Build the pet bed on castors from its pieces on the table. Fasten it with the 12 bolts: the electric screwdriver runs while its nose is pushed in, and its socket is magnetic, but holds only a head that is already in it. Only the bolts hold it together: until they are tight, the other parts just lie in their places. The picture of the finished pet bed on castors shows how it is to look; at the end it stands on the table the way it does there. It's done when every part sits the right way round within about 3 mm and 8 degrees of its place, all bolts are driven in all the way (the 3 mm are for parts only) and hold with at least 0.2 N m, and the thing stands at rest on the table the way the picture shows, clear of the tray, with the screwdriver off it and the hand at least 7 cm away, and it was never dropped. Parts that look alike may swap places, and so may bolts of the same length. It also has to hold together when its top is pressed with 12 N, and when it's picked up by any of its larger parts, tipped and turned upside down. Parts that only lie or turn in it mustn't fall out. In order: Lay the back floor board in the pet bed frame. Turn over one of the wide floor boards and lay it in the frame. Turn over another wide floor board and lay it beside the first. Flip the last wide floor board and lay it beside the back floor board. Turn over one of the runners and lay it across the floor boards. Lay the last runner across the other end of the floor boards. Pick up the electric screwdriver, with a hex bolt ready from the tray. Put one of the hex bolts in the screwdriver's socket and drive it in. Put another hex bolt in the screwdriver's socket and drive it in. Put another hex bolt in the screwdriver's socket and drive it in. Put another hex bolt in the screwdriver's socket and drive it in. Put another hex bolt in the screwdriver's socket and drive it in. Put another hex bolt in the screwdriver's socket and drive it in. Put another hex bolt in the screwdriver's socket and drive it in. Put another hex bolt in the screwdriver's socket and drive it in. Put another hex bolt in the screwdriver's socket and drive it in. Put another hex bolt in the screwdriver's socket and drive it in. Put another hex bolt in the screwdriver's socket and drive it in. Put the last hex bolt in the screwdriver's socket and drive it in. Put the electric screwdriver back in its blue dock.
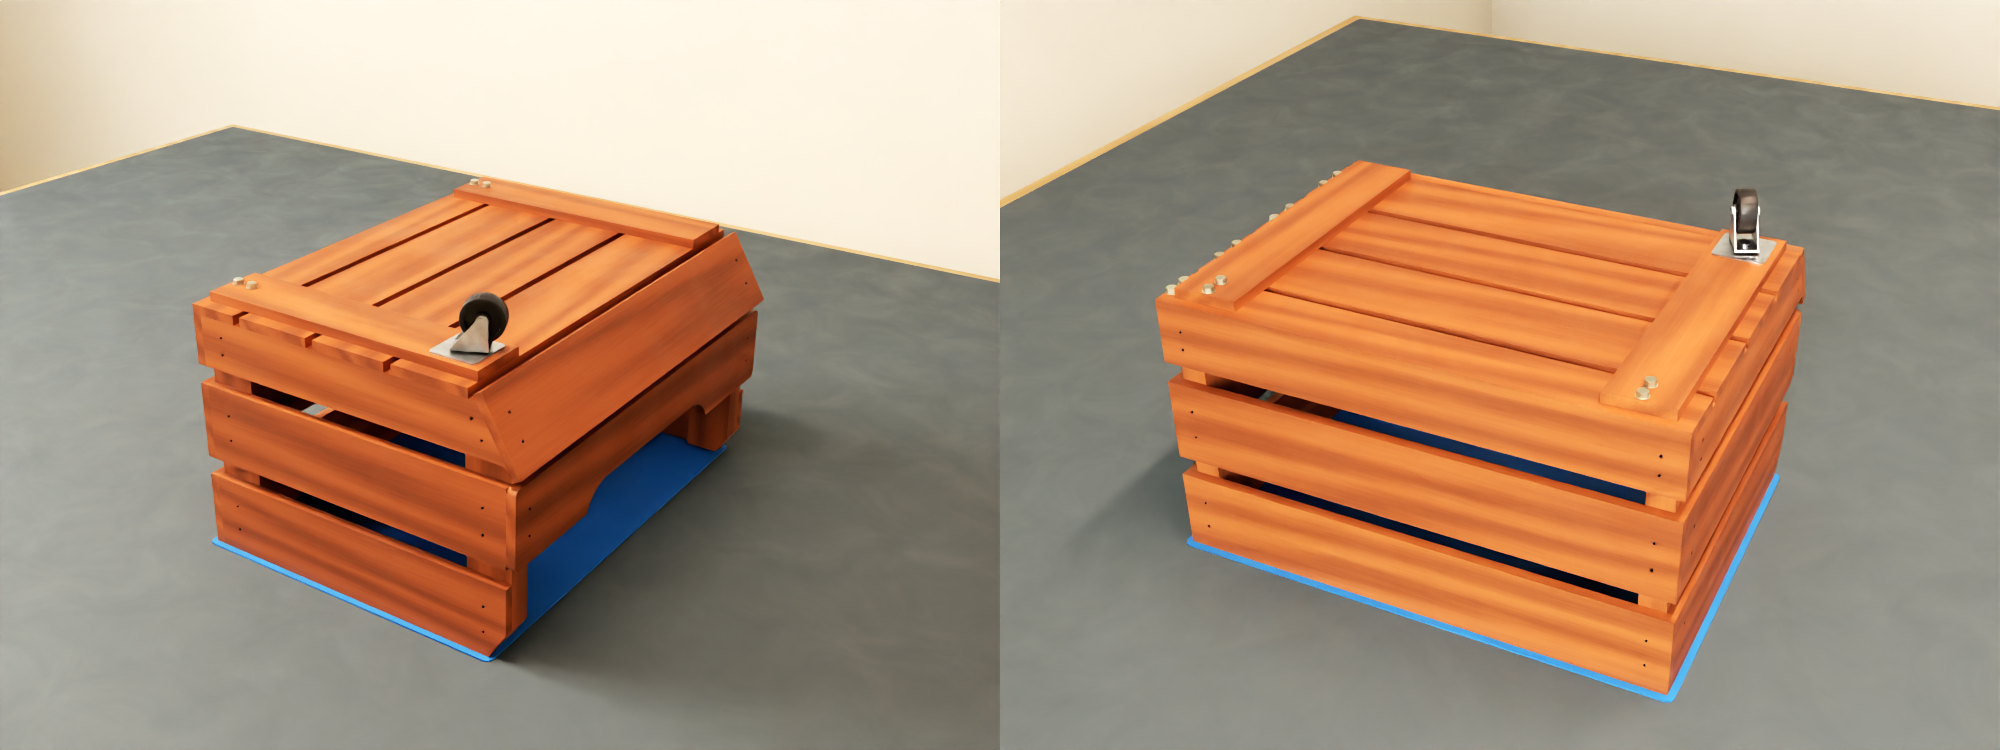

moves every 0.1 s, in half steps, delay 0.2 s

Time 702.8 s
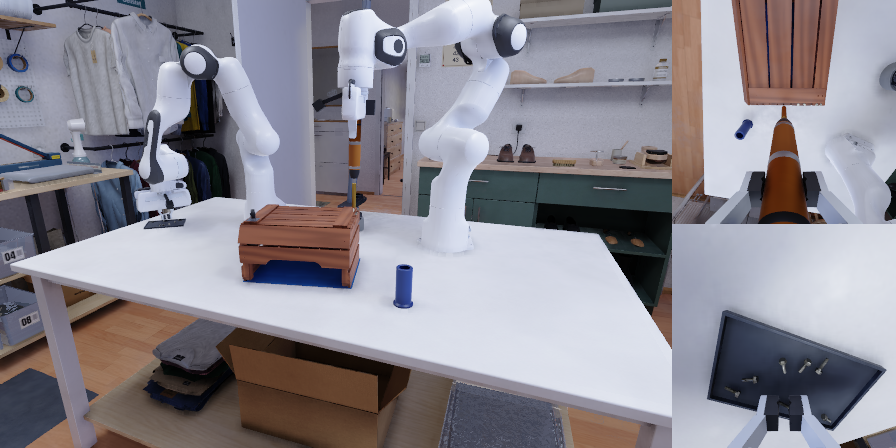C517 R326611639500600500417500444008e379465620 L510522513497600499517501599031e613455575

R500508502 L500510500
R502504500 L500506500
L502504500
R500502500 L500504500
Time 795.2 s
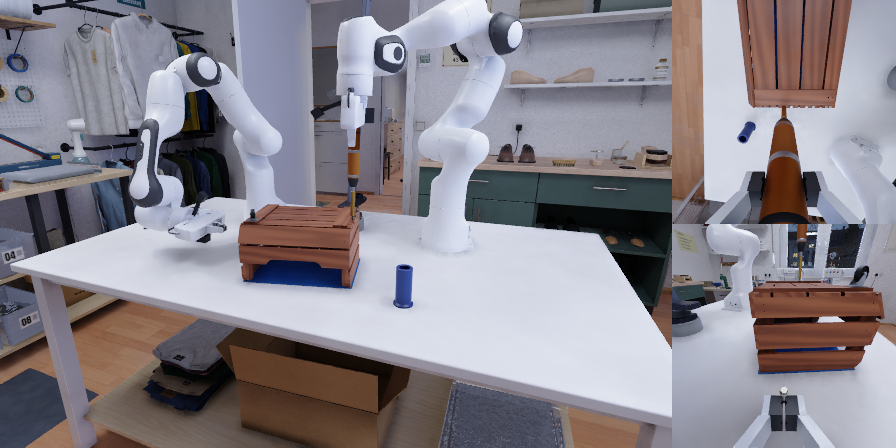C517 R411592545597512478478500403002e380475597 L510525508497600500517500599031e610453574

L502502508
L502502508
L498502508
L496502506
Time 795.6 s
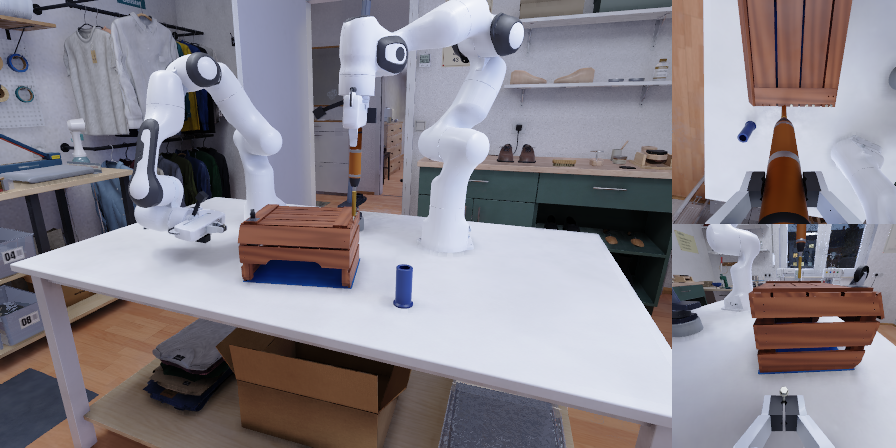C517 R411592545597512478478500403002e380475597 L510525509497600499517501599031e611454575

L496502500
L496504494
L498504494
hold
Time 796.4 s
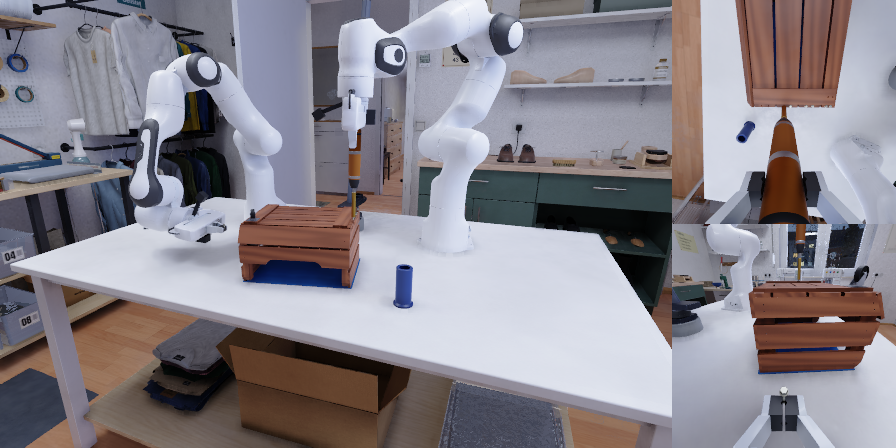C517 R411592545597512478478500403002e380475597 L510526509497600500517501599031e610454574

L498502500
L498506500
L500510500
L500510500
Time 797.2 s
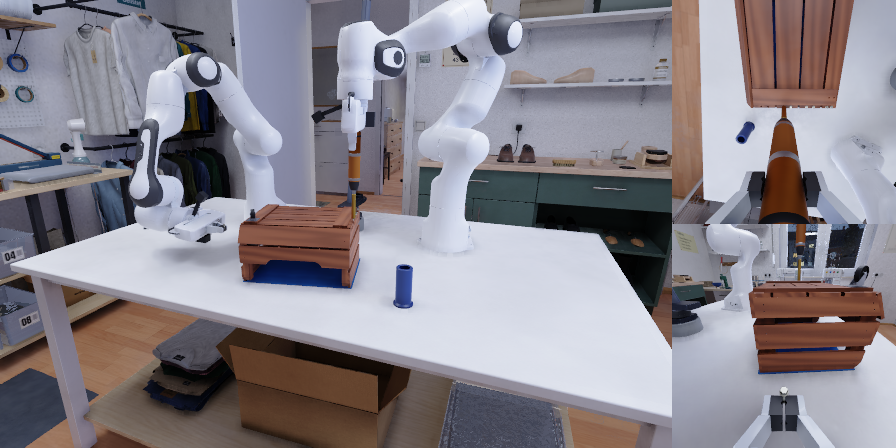C517 R411592545597512478478500403002e380475597 L510528508498600500517501599031e609453574

hold
hold
hold
L500508500
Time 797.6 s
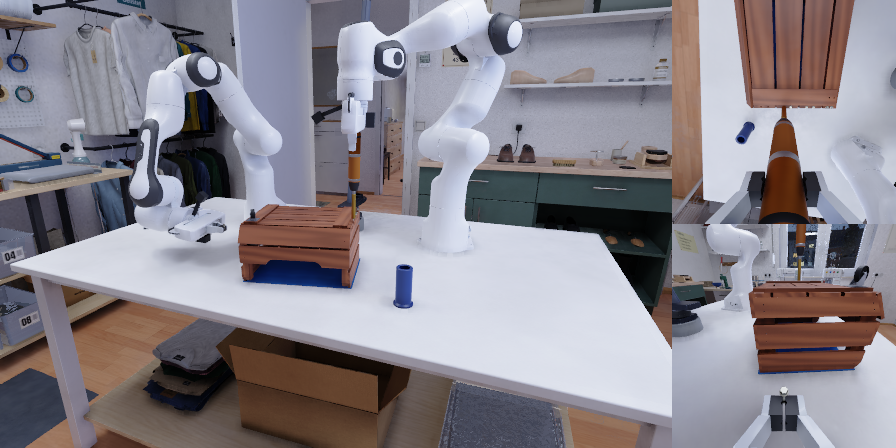C517 R411592545597512478478500403002e380475597 L510528508498600500517500599031e609453574

hold
L500508500
hold
hold
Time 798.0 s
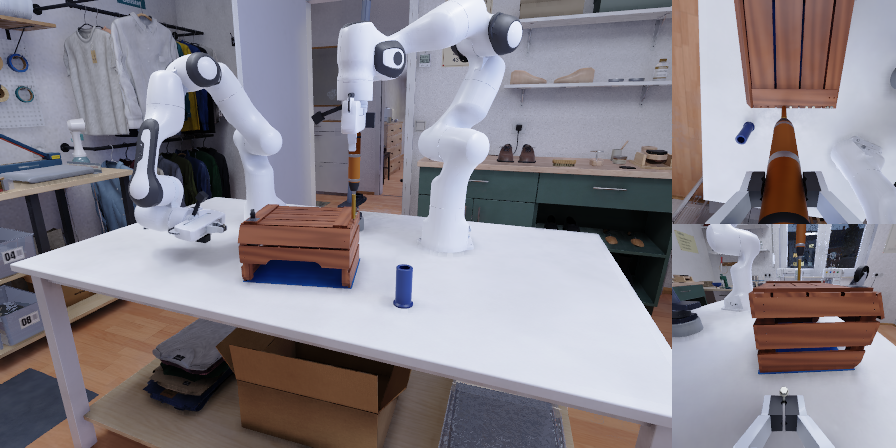C517 R411592545597512478478500403002e380475597 L510528508498600500517500599031e609453574

L500508500
hold
hold
L500508502
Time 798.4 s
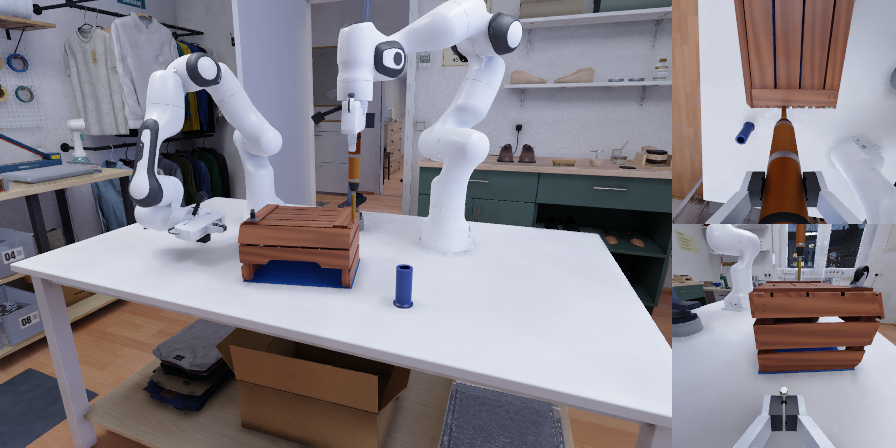C517 R411592545597512478478500403002e380475597 L510528508498600500517500599031e609453574

hold
L502508500
hold
L500508500
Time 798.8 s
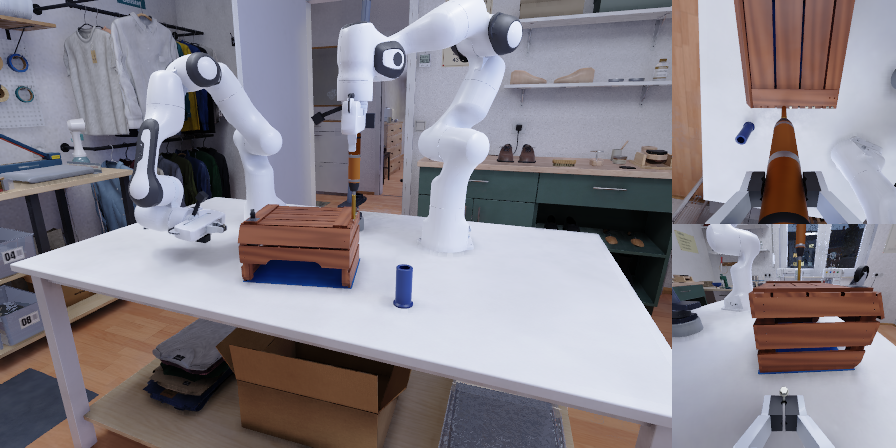C517 R411592545597512478478500403002e380475597 L510529509498600500517501599031e609453574

hold
hold
L500508500
hold
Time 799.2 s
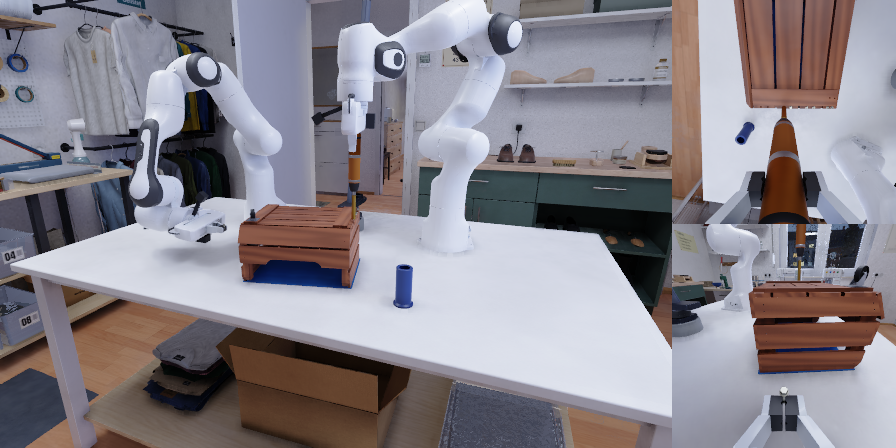C517 R411592545597512478478500403002e380475597 L510529508498600500517500599031e609453574

hold
hold
hold
hold
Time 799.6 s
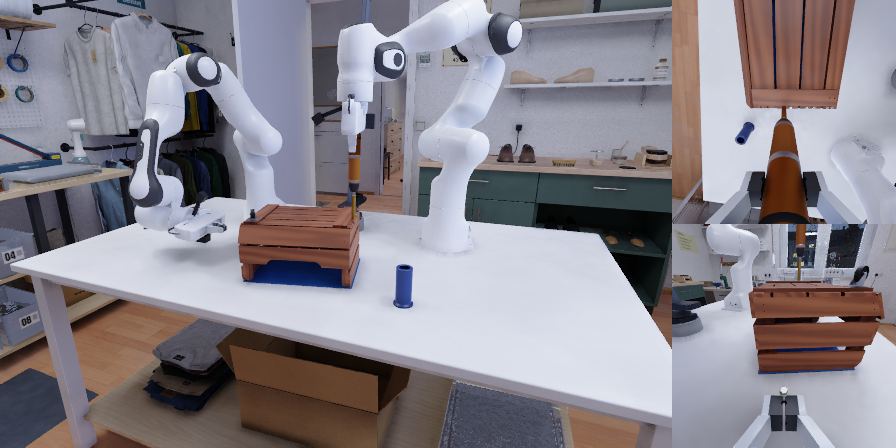C517 R411592545597512478478500403002e380475597 L510529508498600500517500599031e609453574

L500508500
hold
hold
L500508502
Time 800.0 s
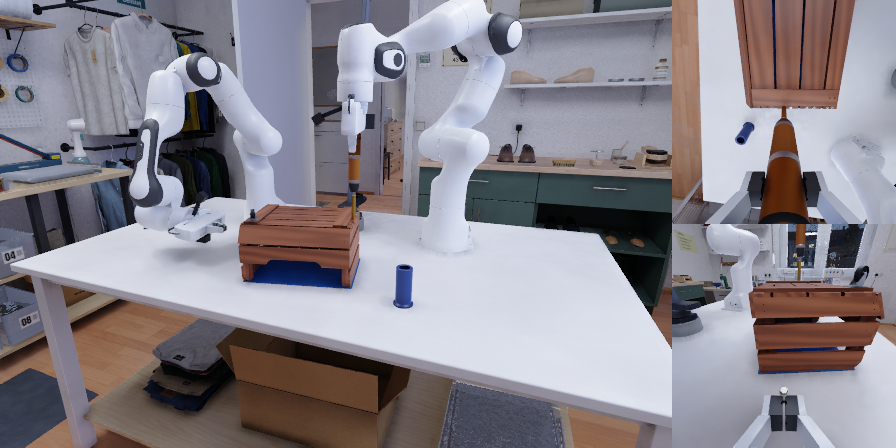C517 R411592545597512478478500403002e380475597 L510529508498600500517500599031e609453574

hold
hold
hold
hold
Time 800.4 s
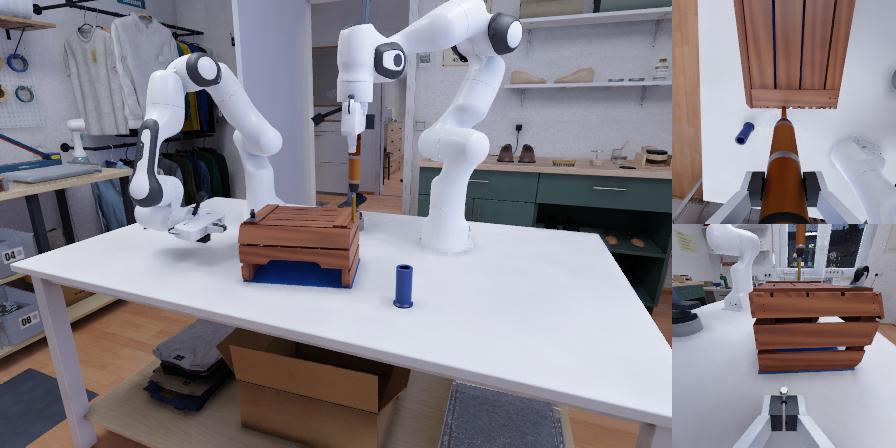C517 R411592545597512478478500403002e380475597 L510529509498600500517501599031e609453574

hold
hold
hold
hold
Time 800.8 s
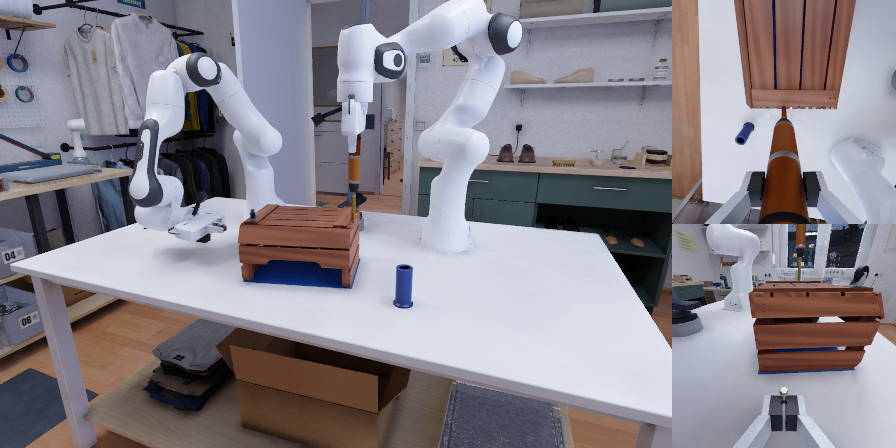C517 R411592545597512478478500403002e380475597 L510529509498600500517501599031e609453574

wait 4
L500500500
L500490500
L498478500
L494464500e506502494
L472448502
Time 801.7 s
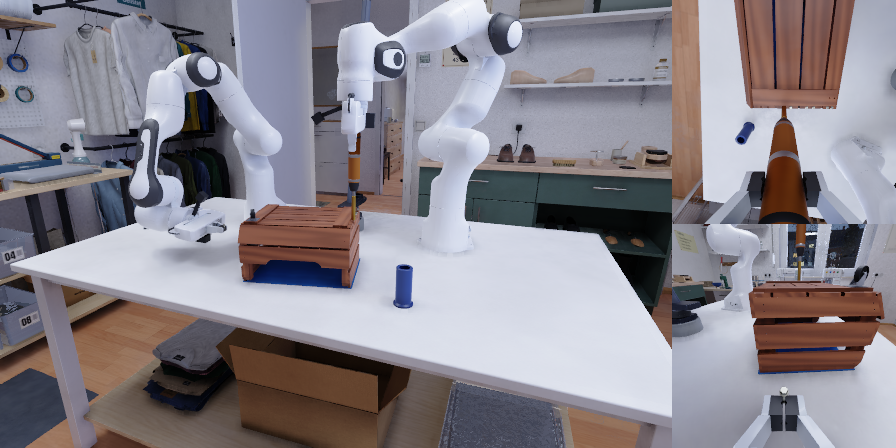C517 R411592545597512478478500403002e380475597 L510528508497600500517501599031e609453574

L446442501
L424446509
L413454515
L408466530
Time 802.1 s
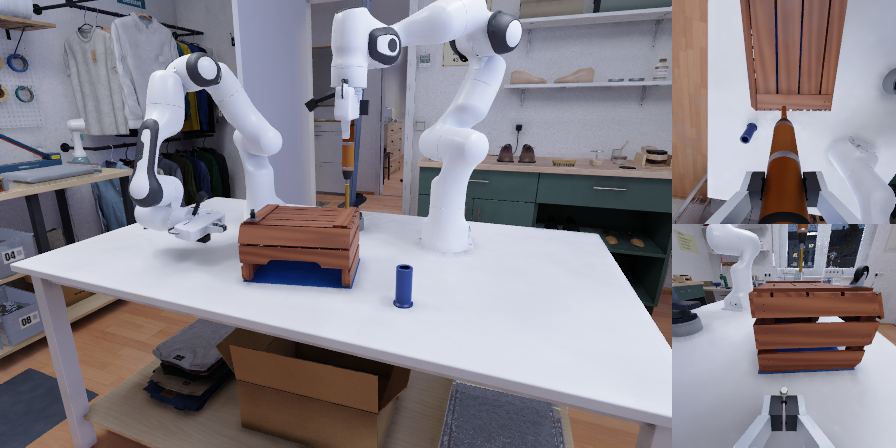C517 R411592545597512478478500403002e380475597 L502518509497600500516501599031e604452571

L410476539
L415484551
L417488557
L417494559
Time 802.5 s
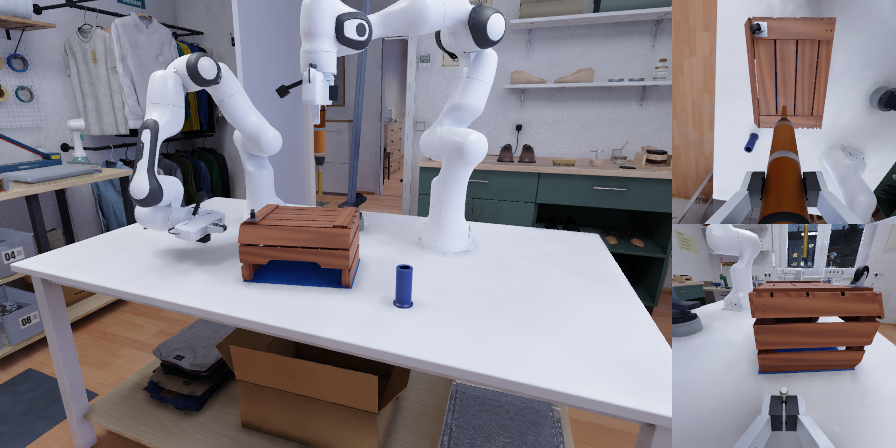C517 R411592545597512478478500403002e380475597 L483511516498600500516500599031e591450567

L417500559
L417504557
L415506553
L413510547
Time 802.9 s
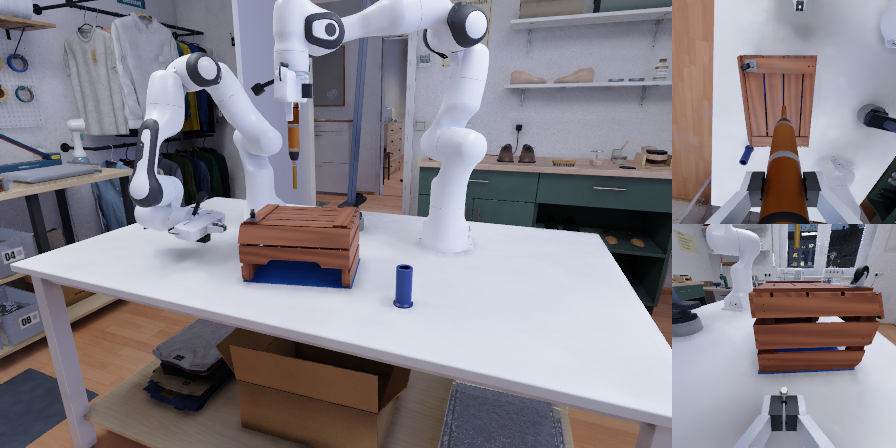C517 R411592545597512478478500403002e380475597 L465510528497600500517501599031e579451564

L411516545
L410520537
L408524532
L407528524
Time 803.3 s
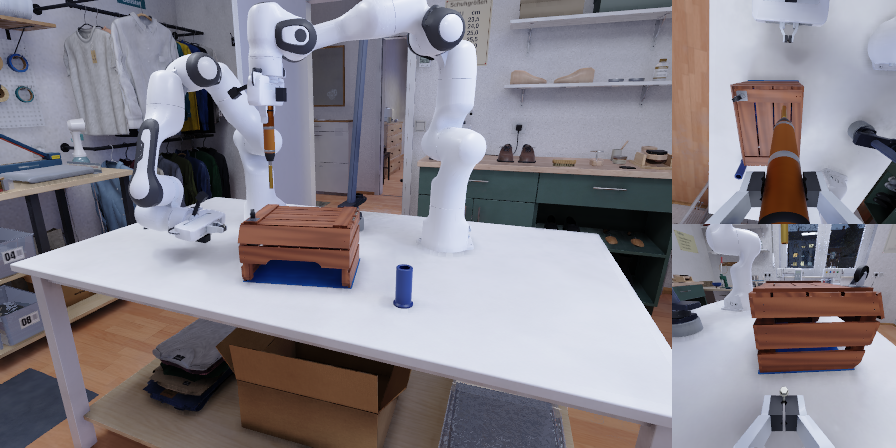C517 R411592545597512478478500403002e380475597 L446513538497600500517501599031e563455561

L409536520
L411546515
L415554513
L428564508
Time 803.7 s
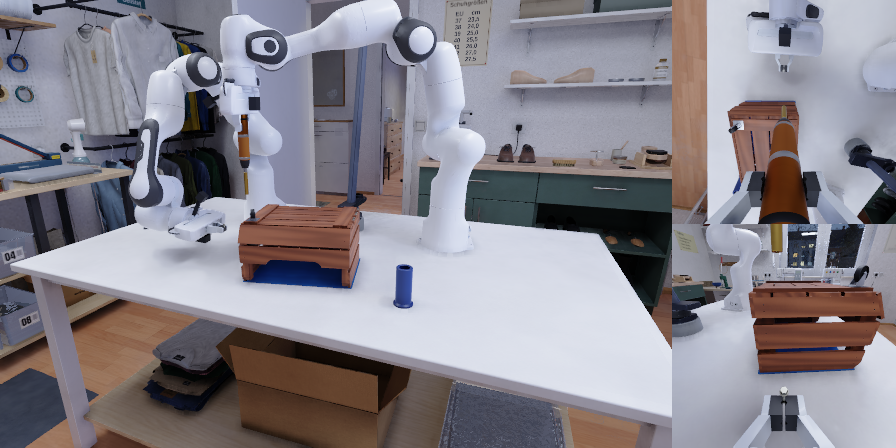C517 R411592545597512478478500403002e380475597 L427520543498600500517500599031e545464558

L446572505e448544501
L466564504
L484546501
L496520496
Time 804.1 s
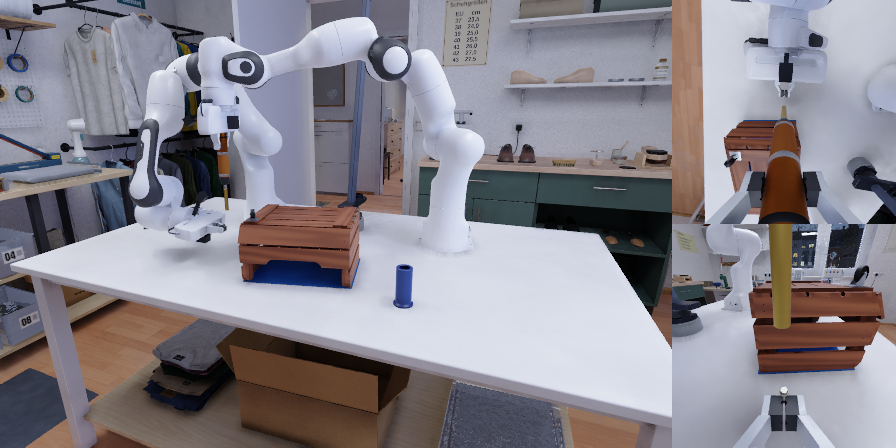C517 R411592545597512478478500403002e380475597 L413535545498600500517500599031e532474558

L500506498
hold
hold
hold
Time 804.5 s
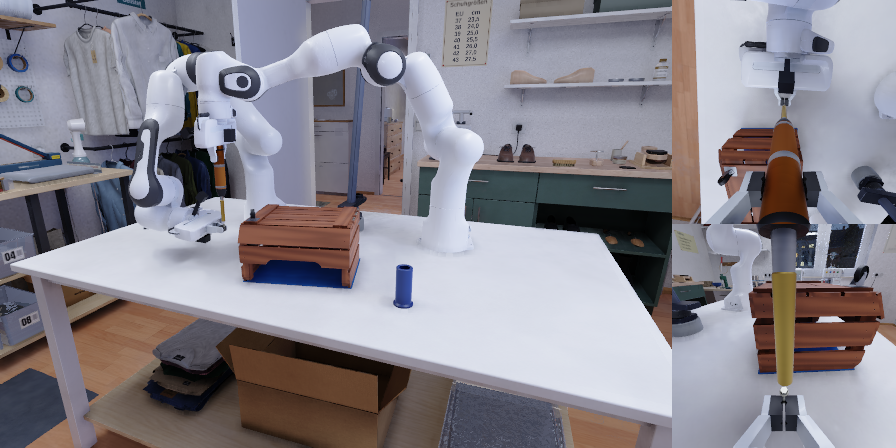C517 R411592545597512478478500403002e380475597 L411539545497600500517501599031e532474558

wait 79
L500500502
L500504502
L500506502
L500506500
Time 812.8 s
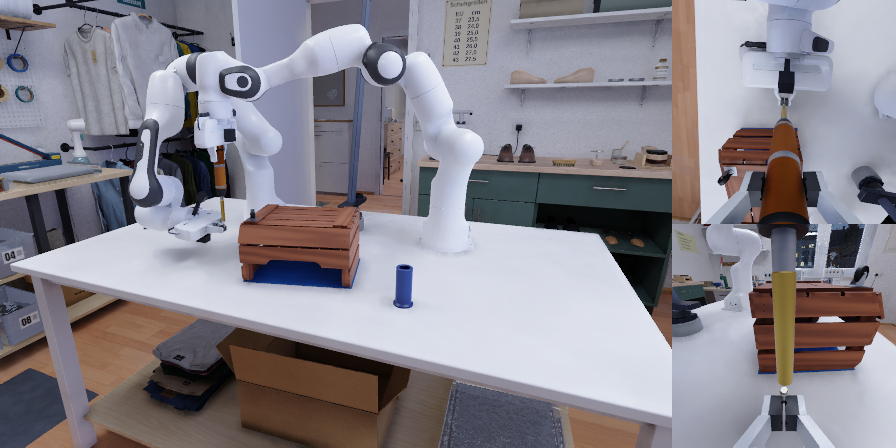C517 R411592545597512478478500403002e380475597 L411540545497600500517501599031e532474558

L498506500
L498506500
L500508500
L502510500
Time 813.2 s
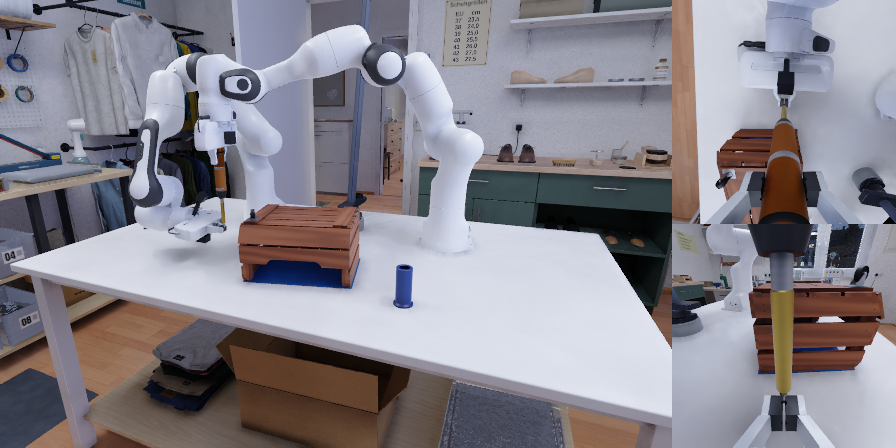C517 R411592545597512478478500403002e380475597 L411542545497600500517501599031e531475558

R500498500500500498500 L502512500
R502498500498500494500 L504516500
R502498500497500490500 L504516498
R502496500497500488505
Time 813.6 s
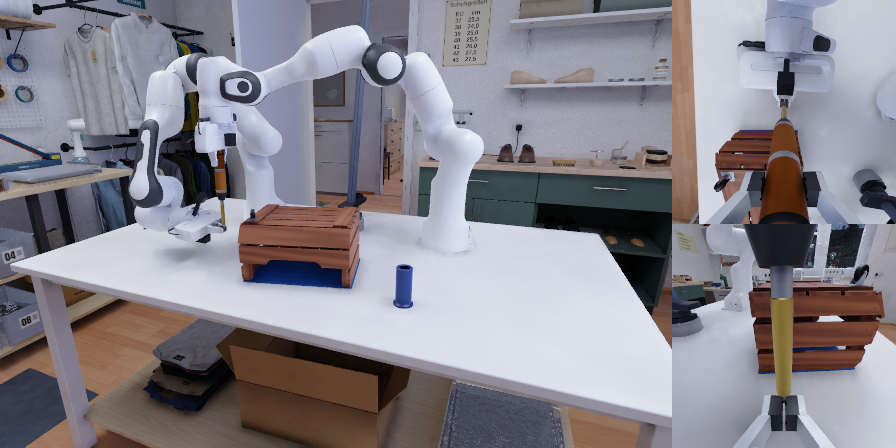C517 R411593545597510478478500403002e380476597 L412543545496600500517501599031e532474558

R500496500497500490500 L502512498
R500496500 L502508500
L502506500
L500498500
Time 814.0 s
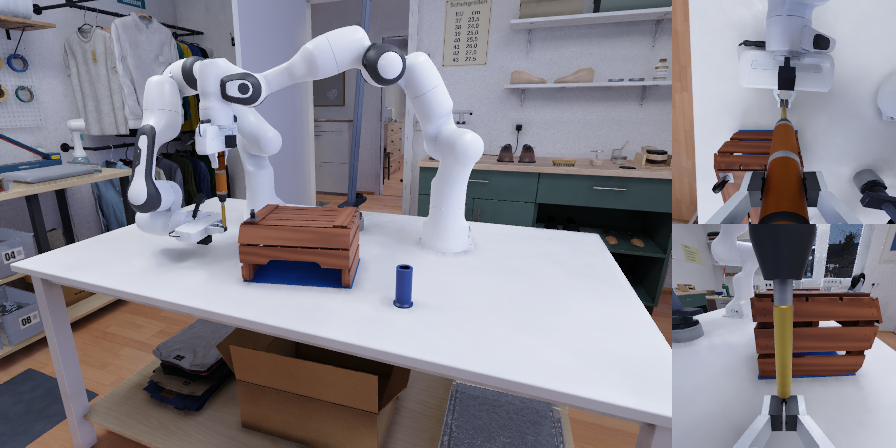C517 R412593545597504478478500403002e377478596 L412544545496600500517500599031e532474557

L500500500
L498500502
hold
hold
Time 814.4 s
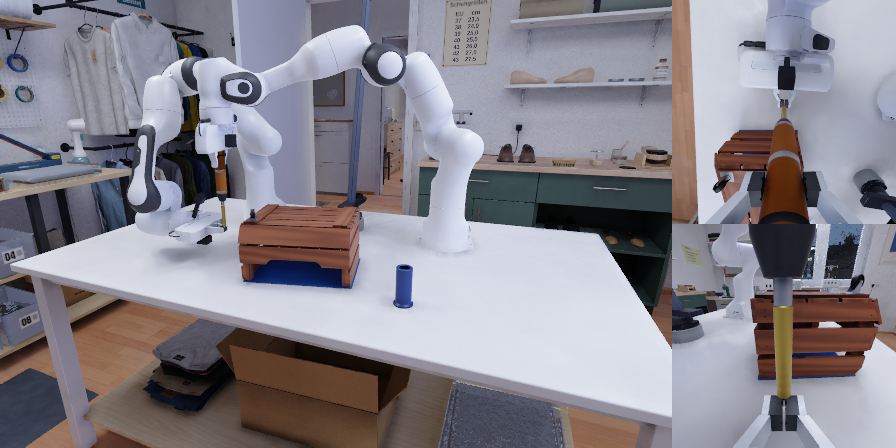C517 R412592545597504478478500403002e377478596 L412543545497600500517500599031e532474557

L500500500
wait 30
R500500500500500500516
hold
hold
hold
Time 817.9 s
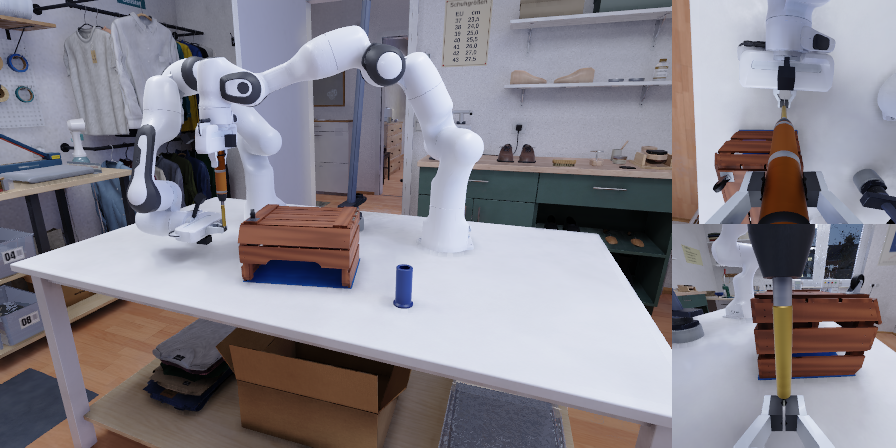C517 R411592545597504478478500403002e377478596 L412543545497600500517501599031e531475557

hold
hold
L500492500
L500484500
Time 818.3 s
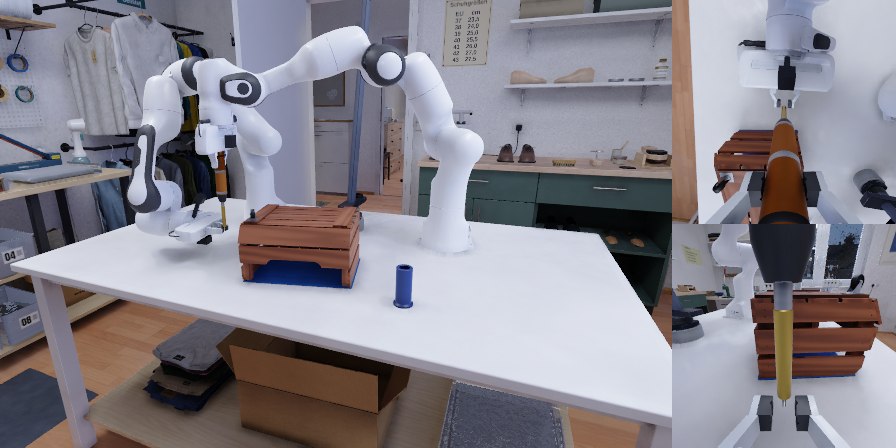C517 R412592545597504478478500403018e377478596 L412544545497600500517500599031e531475557

R498500500 L500472500
R488500503 L504458498
R476498507 L514448495
R463496520500494502500 L535436486
